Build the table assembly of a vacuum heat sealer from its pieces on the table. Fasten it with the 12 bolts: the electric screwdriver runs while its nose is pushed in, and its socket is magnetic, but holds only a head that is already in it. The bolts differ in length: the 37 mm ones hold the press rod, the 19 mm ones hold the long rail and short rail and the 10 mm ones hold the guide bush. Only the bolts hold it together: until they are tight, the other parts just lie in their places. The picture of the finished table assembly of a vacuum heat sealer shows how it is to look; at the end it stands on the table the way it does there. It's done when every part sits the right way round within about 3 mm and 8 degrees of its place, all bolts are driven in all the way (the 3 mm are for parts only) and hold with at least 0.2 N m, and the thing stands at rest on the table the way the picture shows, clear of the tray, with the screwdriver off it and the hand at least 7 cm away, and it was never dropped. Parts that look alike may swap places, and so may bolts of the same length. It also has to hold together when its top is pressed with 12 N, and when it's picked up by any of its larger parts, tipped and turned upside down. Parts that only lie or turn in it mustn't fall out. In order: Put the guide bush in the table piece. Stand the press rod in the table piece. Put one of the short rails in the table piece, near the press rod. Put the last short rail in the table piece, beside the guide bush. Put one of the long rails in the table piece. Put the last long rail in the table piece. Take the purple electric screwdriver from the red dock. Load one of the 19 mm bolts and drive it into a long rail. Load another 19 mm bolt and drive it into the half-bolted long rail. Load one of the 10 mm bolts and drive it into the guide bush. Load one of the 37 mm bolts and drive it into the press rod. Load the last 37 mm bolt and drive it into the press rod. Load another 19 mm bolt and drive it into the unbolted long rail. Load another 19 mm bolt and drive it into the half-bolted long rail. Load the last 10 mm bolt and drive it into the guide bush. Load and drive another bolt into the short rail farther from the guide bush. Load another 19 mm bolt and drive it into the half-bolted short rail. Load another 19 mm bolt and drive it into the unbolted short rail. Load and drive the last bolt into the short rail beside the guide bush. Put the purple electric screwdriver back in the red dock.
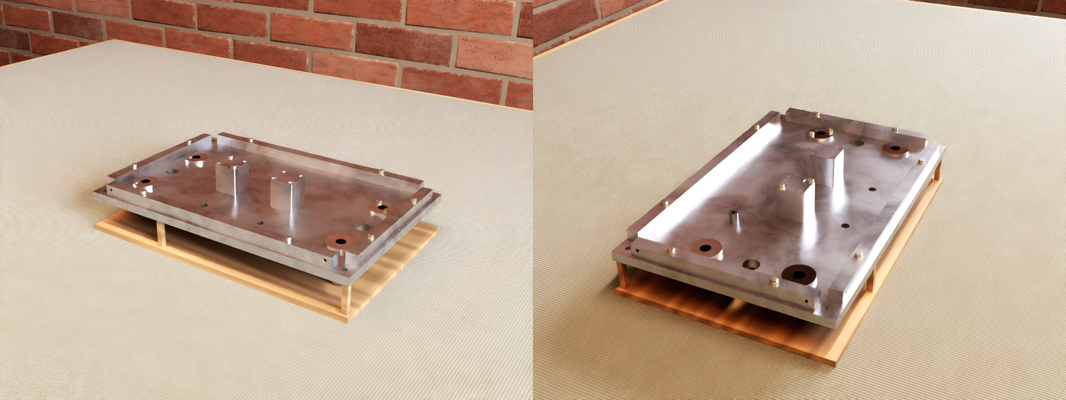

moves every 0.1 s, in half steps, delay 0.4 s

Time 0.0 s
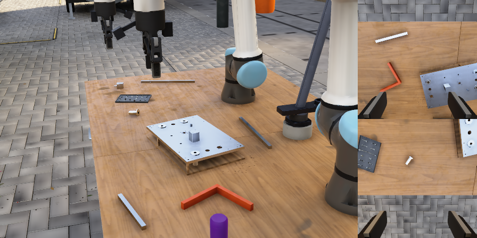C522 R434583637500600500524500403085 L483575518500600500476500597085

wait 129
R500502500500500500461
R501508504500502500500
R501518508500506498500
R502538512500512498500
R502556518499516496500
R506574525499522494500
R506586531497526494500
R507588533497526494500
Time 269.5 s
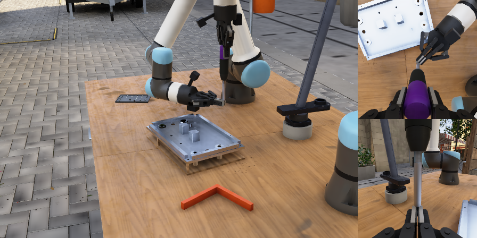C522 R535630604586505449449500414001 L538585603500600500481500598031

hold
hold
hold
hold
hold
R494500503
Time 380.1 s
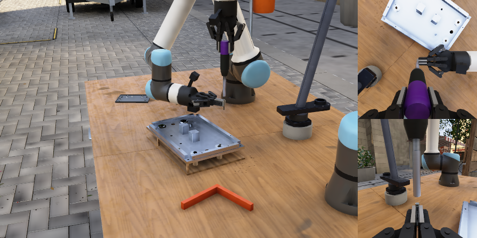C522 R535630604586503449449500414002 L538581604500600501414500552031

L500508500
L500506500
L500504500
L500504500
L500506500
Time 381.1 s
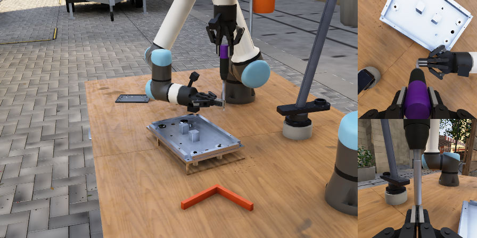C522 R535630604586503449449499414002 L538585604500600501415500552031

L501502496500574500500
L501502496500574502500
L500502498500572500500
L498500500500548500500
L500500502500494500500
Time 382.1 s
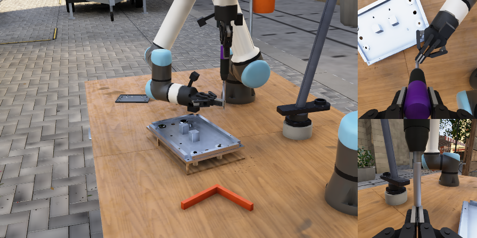C522 R535630604586503449449499414002 L539585603500600500489500599031

hold
hold
R500498500
hold
hold
hold
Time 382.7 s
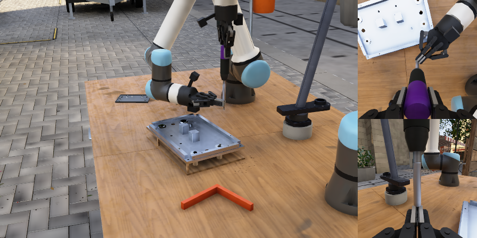C522 R535630604586503449449499414002 L539585603500600500481500598031

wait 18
R500500500500500500514
R500500500500500500506
hold
hold
hold
hold
hold
hold
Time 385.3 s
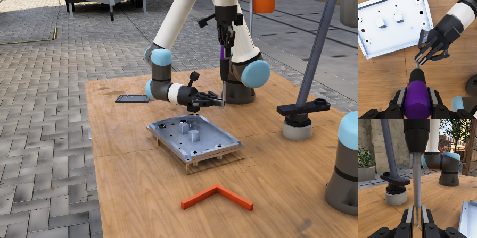C522 R535630604586503449449500414012 L539585603500600500481500598031

hold
hold
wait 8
R494500503
R485498510 L500496500
R474500518498500502500 L500492500
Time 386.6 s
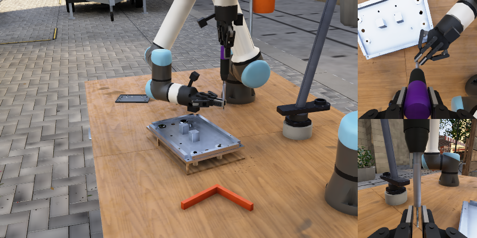C522 R535630604586503449449500414012 L539585603500600500481500598031

R465502527495500509503 L498490500
R455506541491498521500 L498490498
R449508554488496532500 L493488495500496500500
R449510558485494538495 L482488486500488502500
R450512561484492545500 L466490476500478500500
R451514565483488549500 L448494463500466500500
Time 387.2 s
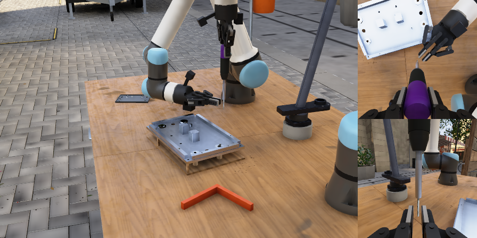C522 R531630607586504448449498414012 L539584603500600500481500598031

R447514568483486551500 L433496451500456500500
R449514566485484549500 L428496445500452500500
R450512563486482546500 L428496447498452500500
R447514566487480548500 L426496446498452502500
R445514568487476548500 L428498447500454502500
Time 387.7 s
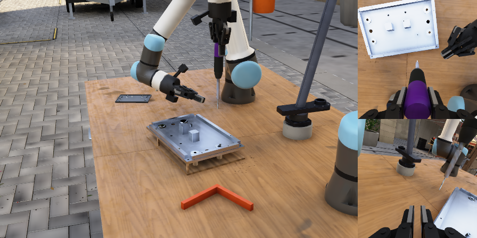C522 R518632622583526450457471414010 L533582599500600501469499595031

R445514568488474546500 L433502453500458500500
R447514566490474546500 L444506461498464500500
R448514564492472544500 L462510473498474502500
R447514568492468546500 L473510482500484502500
R445516570494466545500 L486512490500492500500
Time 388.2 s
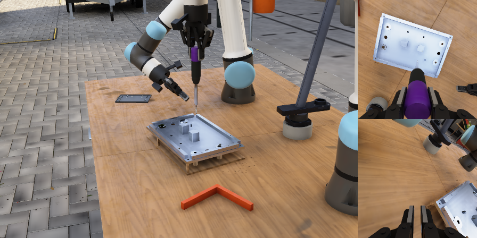C522 R502636643570556457494444417010 L512581583500600501428499569031

R443514571496464545500 L496508499
R446512564498466541500
R446512564500464540500
R447512568504462540500
R447512568506462540500
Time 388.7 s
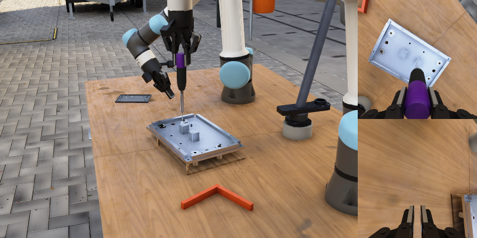C522 R487640661552579468539444427010 L501584576500600501414499552031

R448512564505462536500
R448514564509460535500
R445514566511458535500
R447512566513460533500
R452510559512464531500
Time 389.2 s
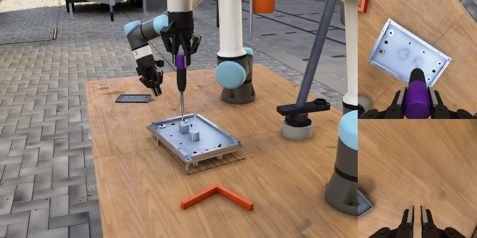C522 R473644680529594481578465448010 L501585577500600500414499552031

R459508550512468525500
R470506532510478517500
R481504521508486511500
R491500509503492508500
R498500502
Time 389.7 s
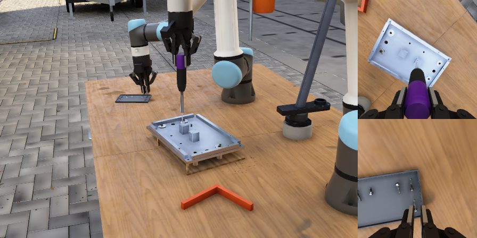C522 R459647697505600496597494478010 L501585577499600500414499552031

hold
R500500500
hold
hold
hold
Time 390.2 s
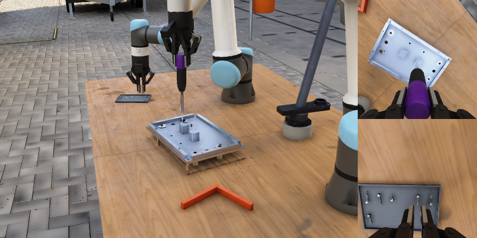C522 R454647703496600500599504490010 L501585577500600500414499552031

hold
hold
hold
hold
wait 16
R500502500 L500500500
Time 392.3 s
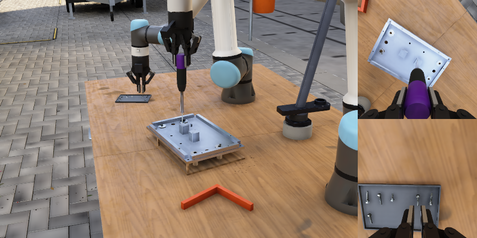C522 R454647703496600501599504490010 L501585577500600500414499552031

R500508500 L502504498
R500510500500502500500 L502506498
R500510500 L500506500
R500510500 L498506500
R502510498 L500506500
R500510498 L500506500
R500510500 L500506500
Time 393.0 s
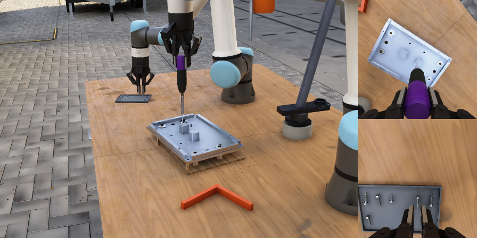C522 R454649703496600501599504490010 L502586576499600500414499552031

R500510500 L500506500
R500510500 L500506500
R500508500 L500506500
R500506500 L498504498
R498504500
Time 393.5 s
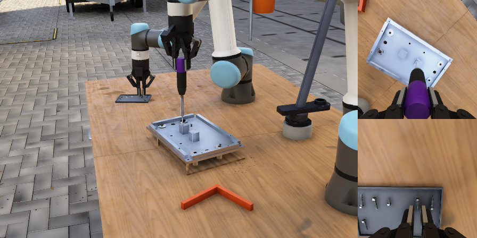C522 R454651703496600501599504489010 L501588577500600500414499552031

L500500498
R500500500500500500503 L502498498
L502498500
L502498502
R500502500500500500495 L502500502
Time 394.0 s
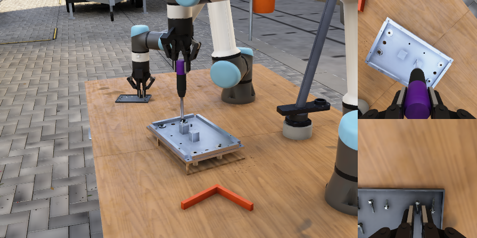C522 R454654703496600501599504489010 L501589576500600501414499552031

R500502502
R499502504 L500498502
R501500504 L498498502
R501500504
R501502504 L498502500
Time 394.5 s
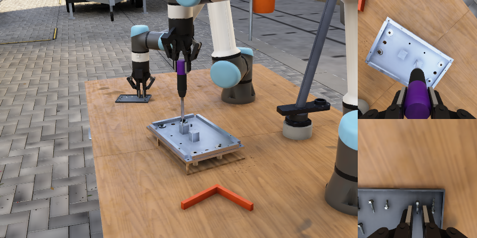C522 R454654703496600501599504489007 L502589576499600501414499552031

L500506500
L500508498
R500502500 L500508498
R500502500502500500495 L500510500
L500510500
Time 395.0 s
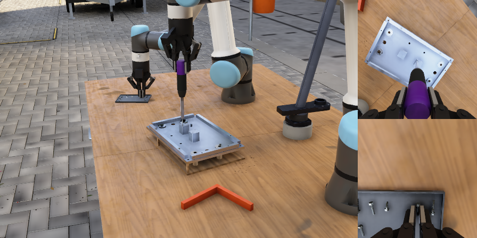C522 R454654703496600500599504489005 L501590577500600500414499552031

L500508500
L500508500
L500508500
hold
hold
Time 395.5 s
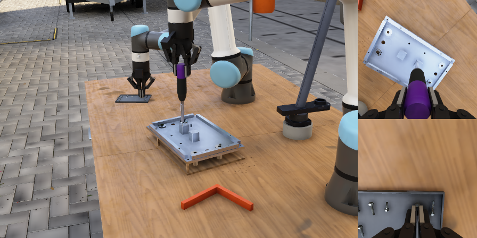C522 R454654703496600501599504489002 L501593577500600500414499552031

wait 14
L500500502
hold
L500504500
L500506500
L502506500
